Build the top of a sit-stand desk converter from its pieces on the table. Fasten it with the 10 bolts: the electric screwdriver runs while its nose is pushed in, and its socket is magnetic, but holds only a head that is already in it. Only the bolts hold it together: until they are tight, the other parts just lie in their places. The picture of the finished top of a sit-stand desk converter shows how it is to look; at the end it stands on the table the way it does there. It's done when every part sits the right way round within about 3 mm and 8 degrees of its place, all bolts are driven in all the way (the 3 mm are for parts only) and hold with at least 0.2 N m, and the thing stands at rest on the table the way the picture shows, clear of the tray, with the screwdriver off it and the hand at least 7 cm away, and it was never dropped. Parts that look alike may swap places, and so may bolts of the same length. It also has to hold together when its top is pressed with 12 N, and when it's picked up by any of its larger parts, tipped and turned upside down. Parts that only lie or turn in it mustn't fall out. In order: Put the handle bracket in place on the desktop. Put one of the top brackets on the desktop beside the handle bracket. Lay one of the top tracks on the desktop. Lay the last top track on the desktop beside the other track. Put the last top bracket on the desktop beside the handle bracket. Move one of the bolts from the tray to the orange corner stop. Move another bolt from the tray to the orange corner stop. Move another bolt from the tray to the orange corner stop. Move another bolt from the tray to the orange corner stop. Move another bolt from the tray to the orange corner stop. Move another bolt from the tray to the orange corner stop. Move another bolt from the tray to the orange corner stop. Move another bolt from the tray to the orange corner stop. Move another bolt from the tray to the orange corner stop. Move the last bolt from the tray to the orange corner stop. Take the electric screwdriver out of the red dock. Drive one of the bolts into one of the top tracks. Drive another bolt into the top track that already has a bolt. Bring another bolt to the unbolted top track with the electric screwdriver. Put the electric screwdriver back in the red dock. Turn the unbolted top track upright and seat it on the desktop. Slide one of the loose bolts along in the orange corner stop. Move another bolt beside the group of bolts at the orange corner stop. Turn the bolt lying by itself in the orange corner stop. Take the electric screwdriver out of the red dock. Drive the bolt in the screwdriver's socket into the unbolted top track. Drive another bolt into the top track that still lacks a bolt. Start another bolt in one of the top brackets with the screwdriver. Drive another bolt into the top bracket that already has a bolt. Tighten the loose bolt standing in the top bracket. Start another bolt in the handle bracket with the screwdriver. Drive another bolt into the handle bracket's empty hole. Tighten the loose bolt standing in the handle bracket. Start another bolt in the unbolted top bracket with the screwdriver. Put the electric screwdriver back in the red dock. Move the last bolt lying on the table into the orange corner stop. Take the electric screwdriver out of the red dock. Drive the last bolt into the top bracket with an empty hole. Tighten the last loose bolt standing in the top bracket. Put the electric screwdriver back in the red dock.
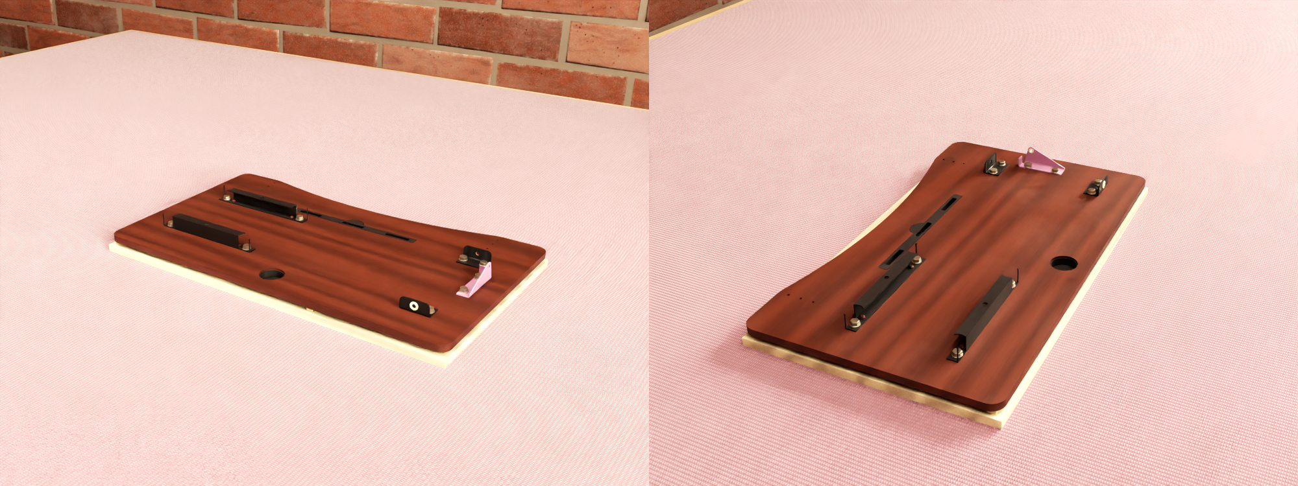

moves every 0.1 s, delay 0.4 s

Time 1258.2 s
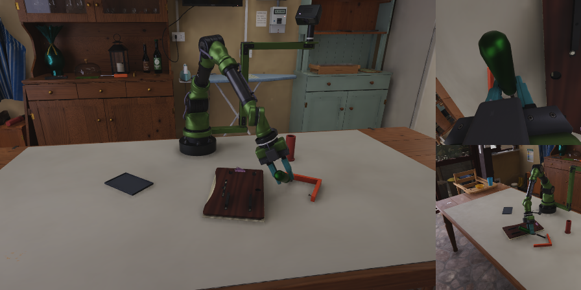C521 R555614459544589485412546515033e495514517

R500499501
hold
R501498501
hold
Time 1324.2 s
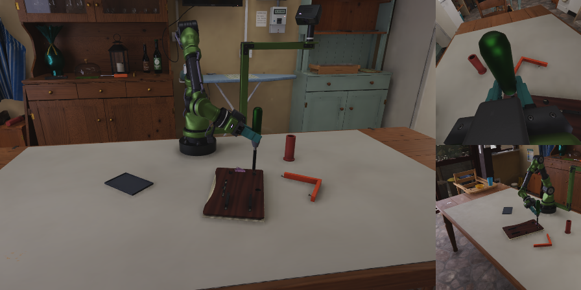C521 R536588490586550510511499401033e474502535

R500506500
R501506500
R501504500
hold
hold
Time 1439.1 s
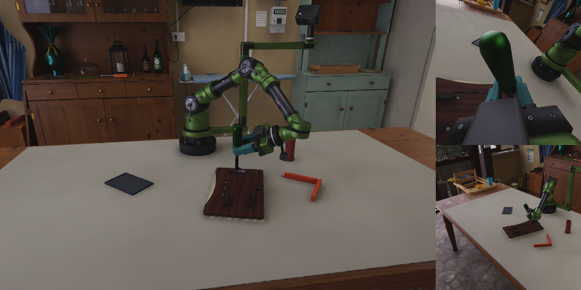C521 R515595484415540534514455588033e531534524

Re505502504
hold
hold
hold
hold
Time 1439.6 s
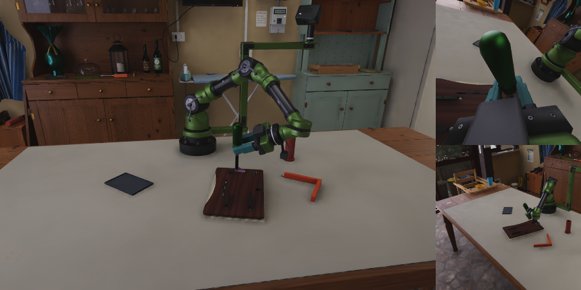C521 R515594483415540534514454588033e531534524

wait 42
R500499501
R501497502500502499500
R502497504500505497500
R503497507499508495500
R505498510499510493500
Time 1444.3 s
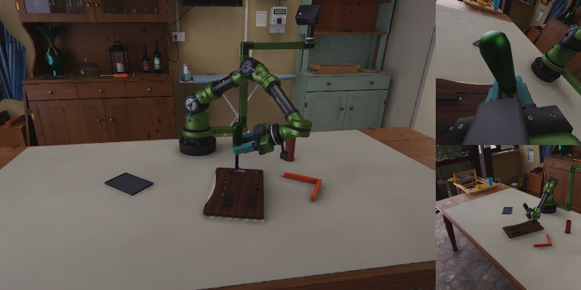C521 R515594483415540534514454588033e532535525

R506499512499512491500
R507501513498513490500
R507501513498514490500
R508501513498514490500
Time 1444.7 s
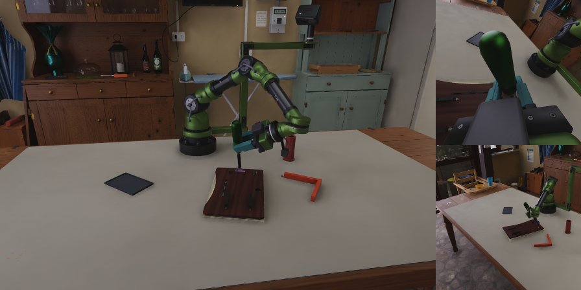C521 R516593485421546541519454587033e531533524

R509502513497514490500
R509503513497515490500
R508504512497515490500
R508504511496514490500
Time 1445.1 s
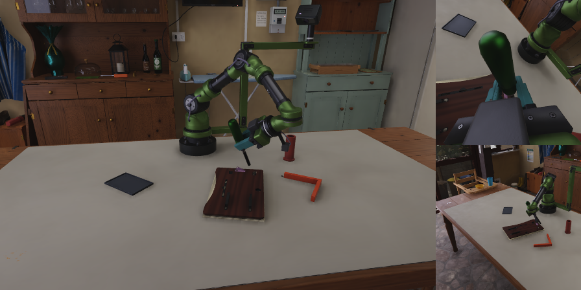C521 R519594491439558554529453583033e526528524

R509505512496514490500
R509506512496514491500
R508506511495515491500
R508507511495515491500
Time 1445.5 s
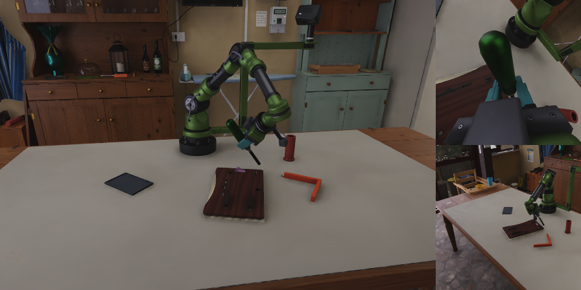C521 R523596497462569562540452578033e522522526

R509508510495514491500
R509509509495514491500
R508509509494514492500
R508510509494514492500
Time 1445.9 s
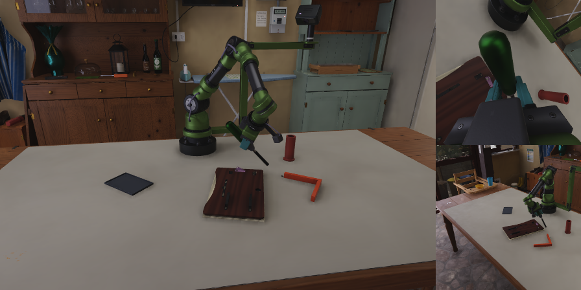C521 R526599502487578562550451572033e519517531

R507511509494514492500e486488509
R506511508495513493500
R505510506495511494500e488492506
R504510504496509496500
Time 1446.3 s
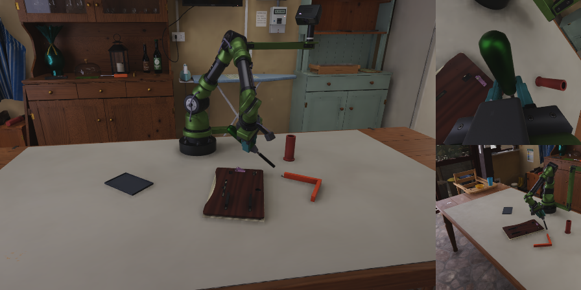C521 R530603506511583555558450564033e516512537

R503509503497506497500
R502507502498503499500
hold
hold
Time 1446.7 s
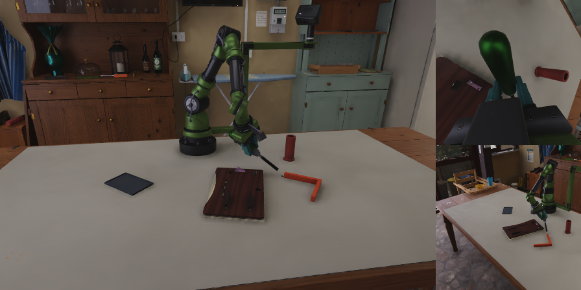C521 R533609509529585544564449557033e511508540

R499499500501500500500
hold
R500499500
hold
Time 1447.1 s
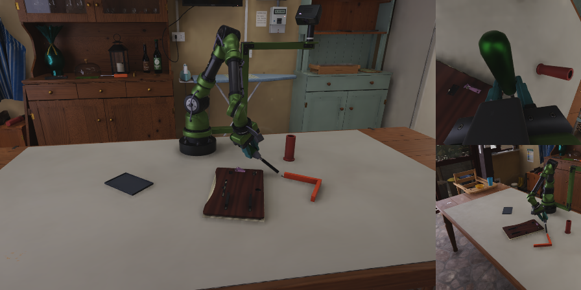C521 R534611510532586540566449555033e510507541

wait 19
R501500500500500499500
R503502500
R504504500
R503504499
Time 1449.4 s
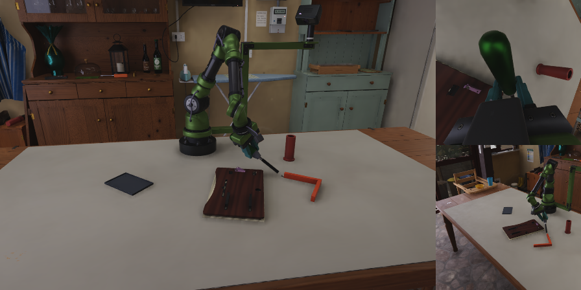C521 R534611510532585541566449555033e510507541

R501504499
R501503499
R502502499
hold
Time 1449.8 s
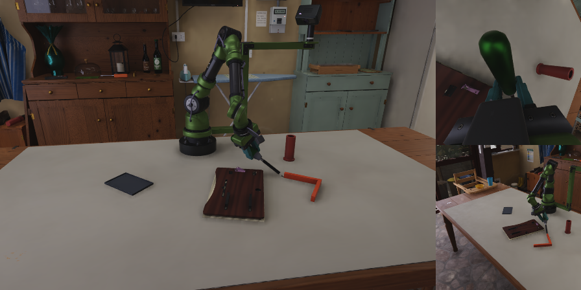C521 R535613510533585541566448555033e511508540

hold
hold
hold
Re496499497
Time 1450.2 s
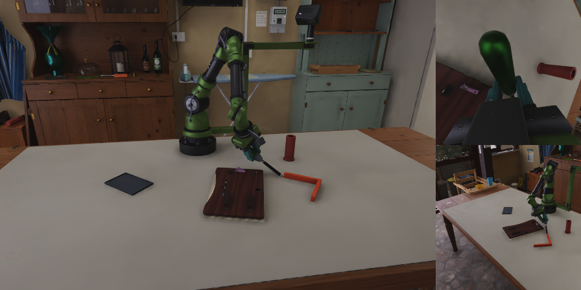C521 R536614509533585541565448555033e512509539

hold
hold
hold
hold
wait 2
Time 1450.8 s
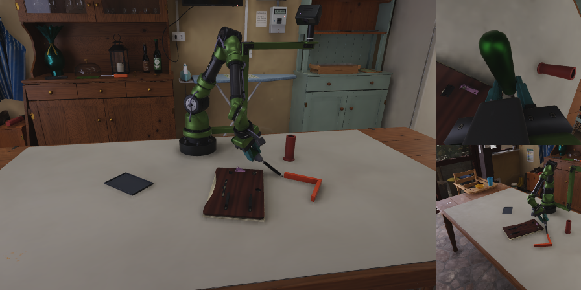C521 R536614509533585541565448555033e511509539

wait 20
R500498501501502500500
R500497502503504499500
R502498503505507498500
R503499505507510496500
R504498506508512495500
R504498506508512494500
R504498505508511495500
R503499503506509496500
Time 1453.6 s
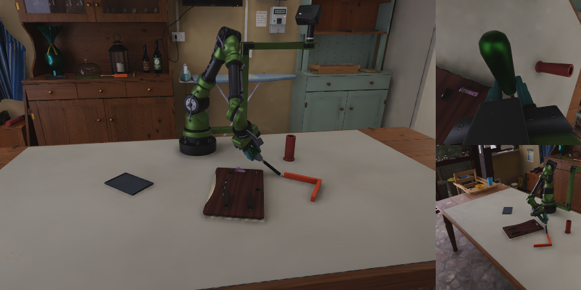C521 R536614510537583542568445549033e511509538

R503500502504505498500
R502501500501502499500
hold
hold
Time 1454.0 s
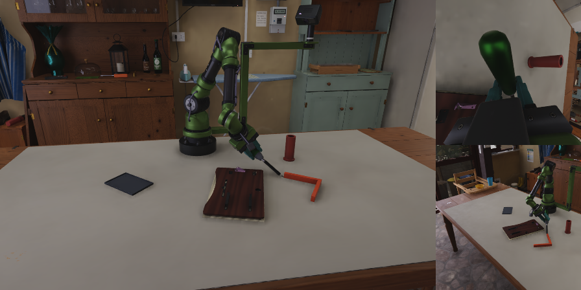C521 R538613513551574543570435529033e510509535

hold
hold
Re493498496
hold
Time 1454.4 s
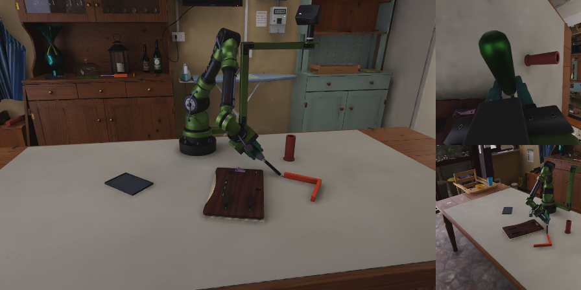C521 R539614513555572542569432524033e510510534

hold
hold
hold
hold
hold
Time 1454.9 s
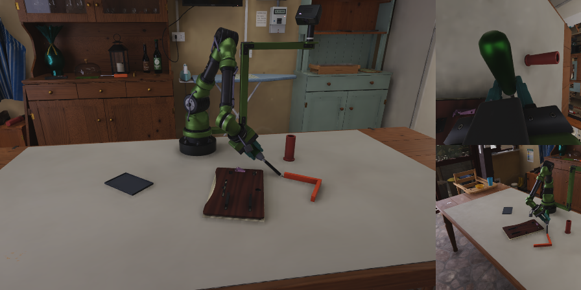C521 R539614513556572542569432524033e508509534

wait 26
R499499500499499502500
R499498500497498504500
R500498501495496505500
R500499501492495507500
R499500500490494508500
R499501500489493509500
R499500500489493510500
R500500500489493509500
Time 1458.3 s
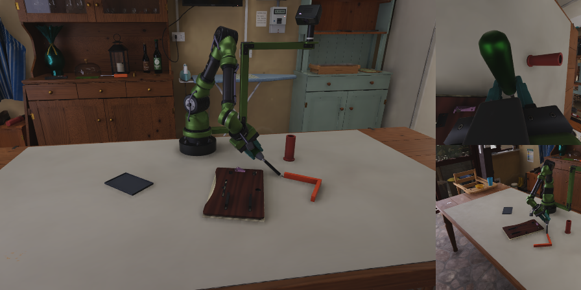C521 R539613513550576541572437530033e508508537

R500500500490494507500
R499500500492495506500
R500501500496497504500
R501502499
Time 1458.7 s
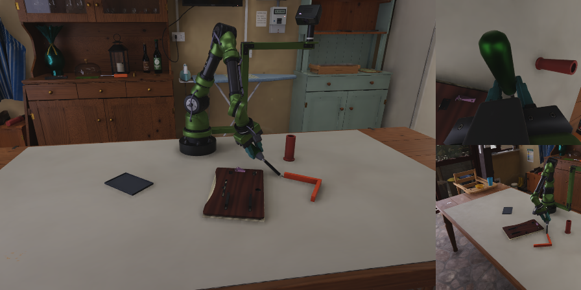C521 R538614513535588531575454546033e507505545

hold
hold
hold
hold
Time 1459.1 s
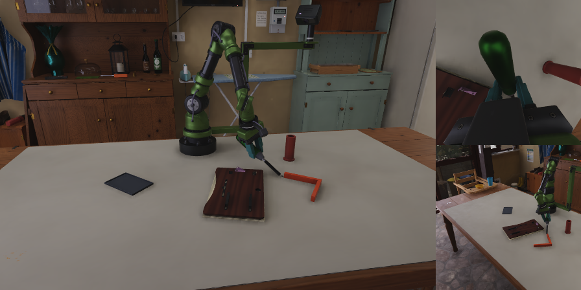C521 R538614513525594523575466557033e506503549

Re494499495
hold
hold
hold
hold
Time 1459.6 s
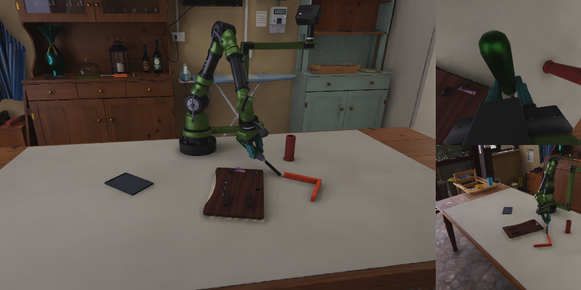C521 R538614513525594523575466557033e506503549

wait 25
R500500501500500501500
R500498501499499502500
R499497501499498503500
R500498500496497504500
R500499500493496506500
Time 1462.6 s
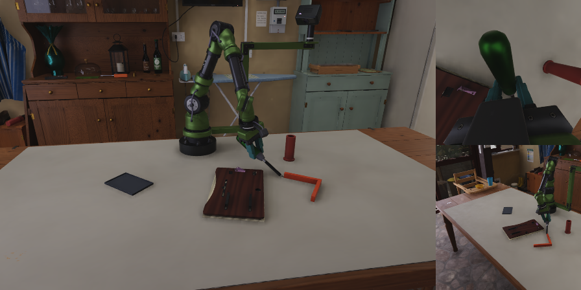C521 R539614513525594523575466557033e504503548

R499499501492495508500
R499499501491494508500
R500499500492495507500
R500500500495496505500
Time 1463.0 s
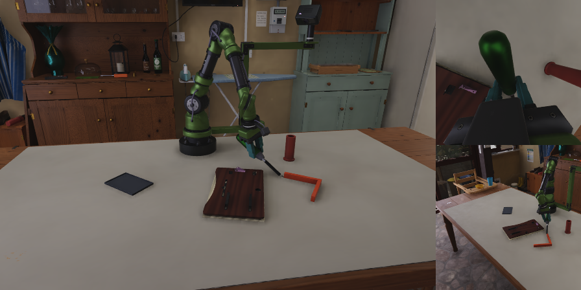C521 R538614513521596520575472560033e504502550

R500501500
R501502499499499501500
hold
hold
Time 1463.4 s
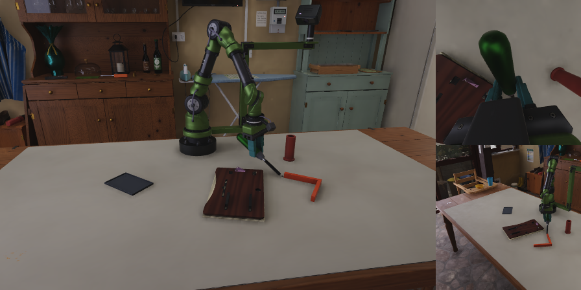C521 R538614513508599508572488569033e502501552

hold
hold
hold
hold
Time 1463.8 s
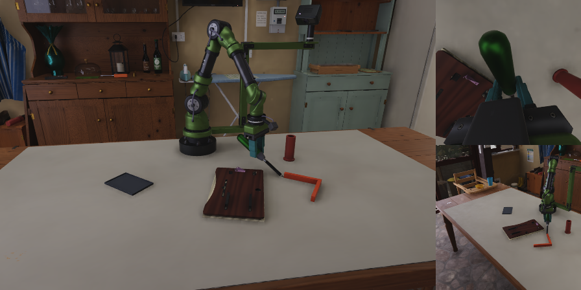C521 R539615513506600505570492570033e502501553

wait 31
R499499501502500500500
R499498501503501499500
R498497500504501498500
R498498499506501496500
R498499499505501495500
R500501498
R501501499501501499500
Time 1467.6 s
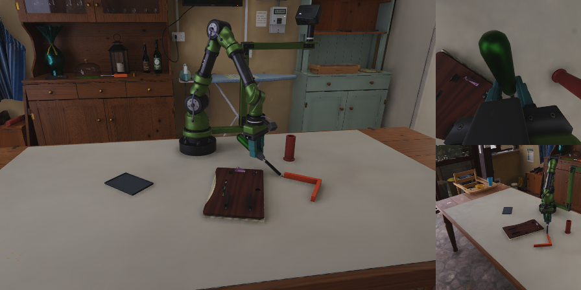C521 R538614513508599508571489570033e502501552

hold
hold
R499500500
Re499500497
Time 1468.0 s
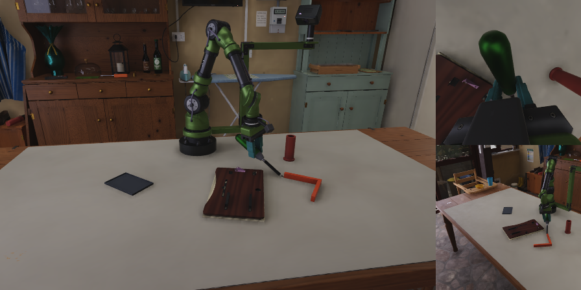C521 R538614513513598513571481568033e501501550

hold
hold
hold
R500500500
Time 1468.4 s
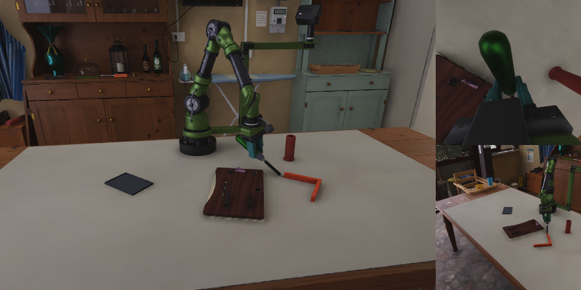C521 R538615513514598513571481568033e501501550

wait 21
R499499500
R499498500501499500500
R498497499503499499500
R497497498504499498500
R498499498503499498500
R500501498502499499500
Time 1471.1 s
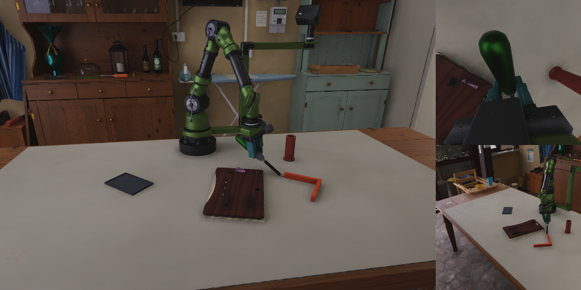C521 R538614513514598514571481567033e501501549

R501501498501500499500
hold
hold
hold
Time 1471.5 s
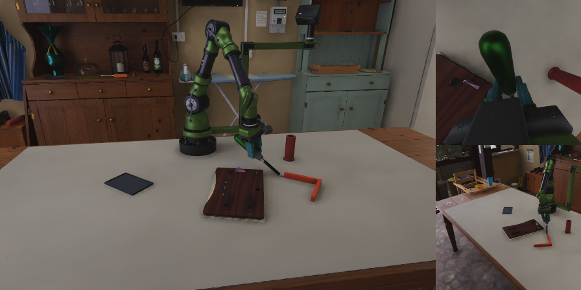C521 R537614512516597518570476568033e501502548

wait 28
R500498501501501500500
R500497501502502499500
R501498502504504497500
R502498503505506496500
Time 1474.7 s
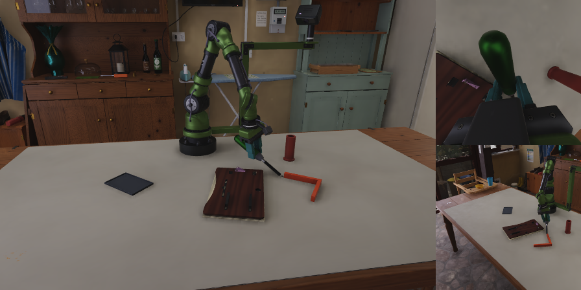C521 R537614512517597519569475568033e501502547

R501499502505506497500
R501500501504504498500
R501501500
R501501499
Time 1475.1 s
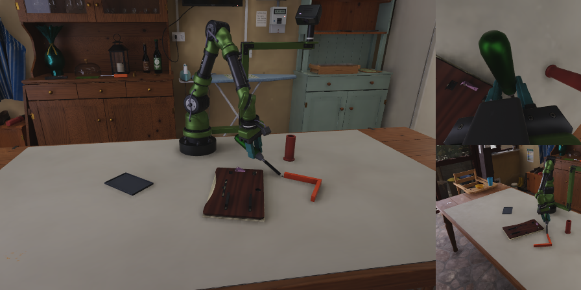C521 R537614512521595522571470563033e501502547

hold
R500500500
hold
hold
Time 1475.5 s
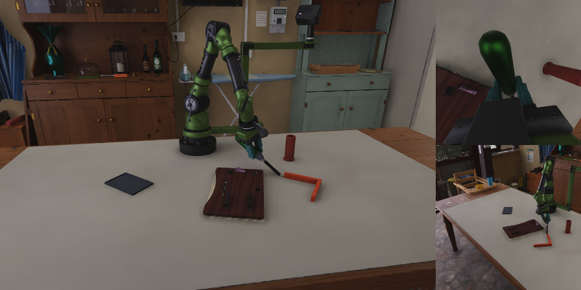C521 R538614513525594524573465558033e501502545

Re497500497
hold
hold
hold
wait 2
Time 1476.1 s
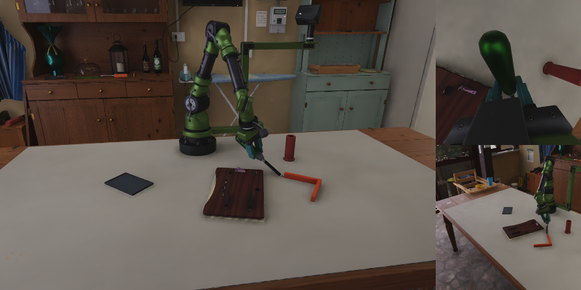C521 R538614512525594524573465558033e500502545

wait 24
R500500500
R501500499
R502500498
R502500498
R502500498
R502500498
R502499499
hold
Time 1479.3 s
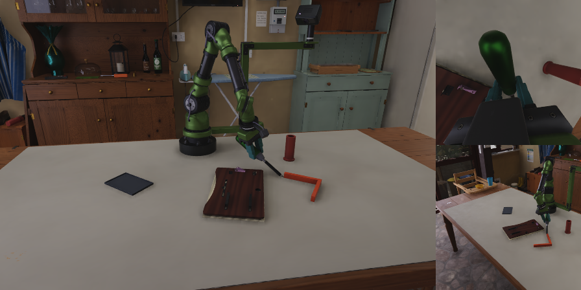C521 R538614512525594524573465559033e500502544

R502499500
R501498499
hold
R501498499
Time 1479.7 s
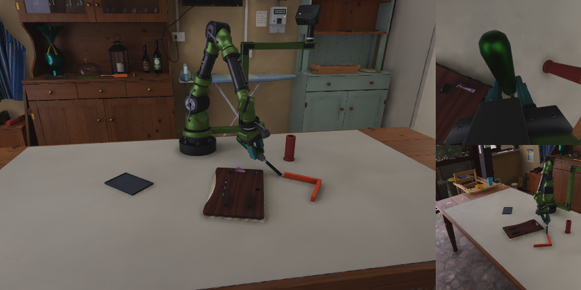C521 R539614511525594524573465558033e501503544

R501498500
R500498500
hold
hold
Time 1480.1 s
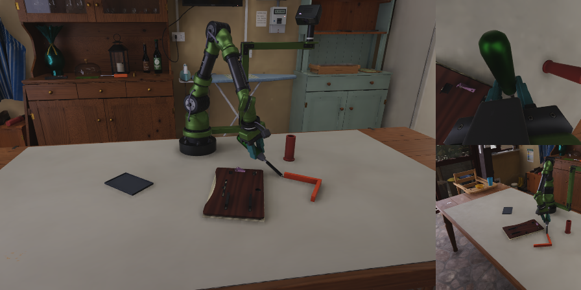C521 R539614511524594525574466558033e501503544

R499500501
R497501502
R496500503
R496499503
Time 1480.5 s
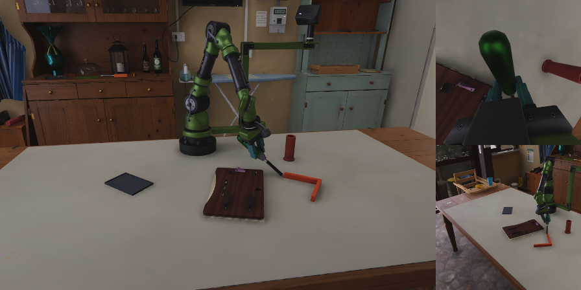C521 R539614511525594525573465558033e501503544

hold
R499499501
hold
hold
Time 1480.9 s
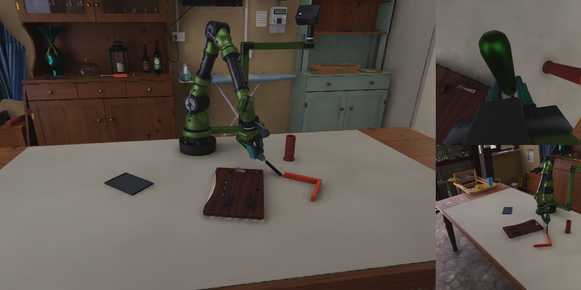C521 R538614512525594525574465558033e500502544

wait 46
R499498500
R499494500
R498491500500499500500
R497489499500497500500
R497489496500494500500
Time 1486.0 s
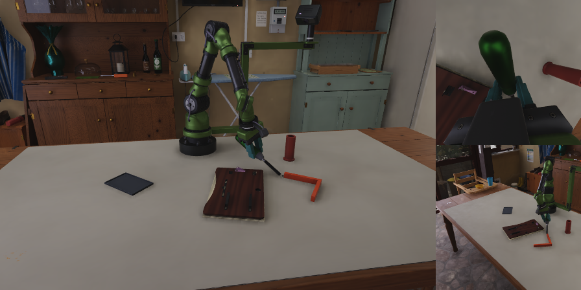C521 R538614513525594525573465558033e500502545

R496490492500491500500
R495490489500487500500
R495491487500484500500
R495493485500483500500
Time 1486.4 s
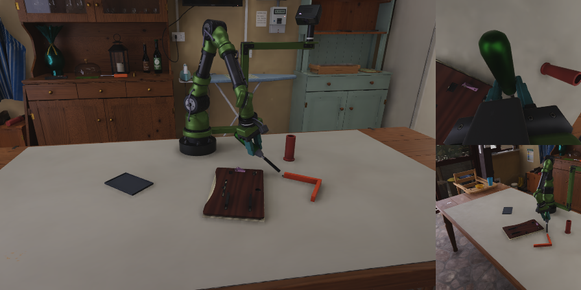C521 R537610512524594525572466561033e498501546

R496494484500482500500
R497495483500482500500
R498495483500482500500
R499496483500482500500
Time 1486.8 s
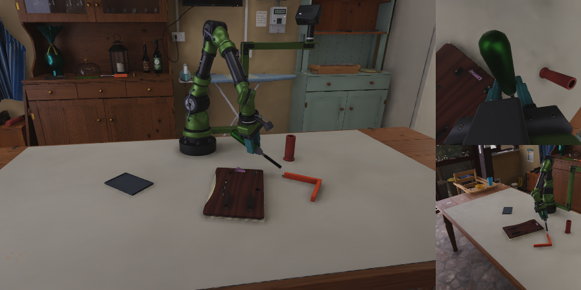C521 R535606507518594530557466574033e498502544

R500496482500482500500
R501496482500482500500
R503497482500482500500
R504498482500482500500
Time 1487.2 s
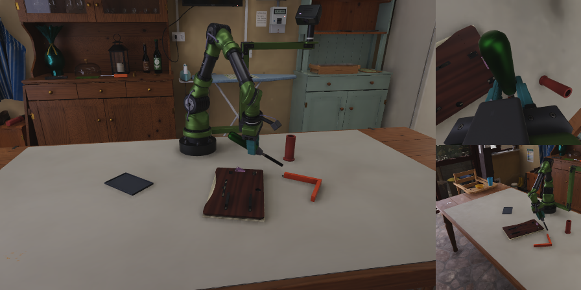C521 R533604500509594534534465587033e501505539

R505497483499482500500
R506497483499482500500
R507497482500482500500
R509498482500482500500
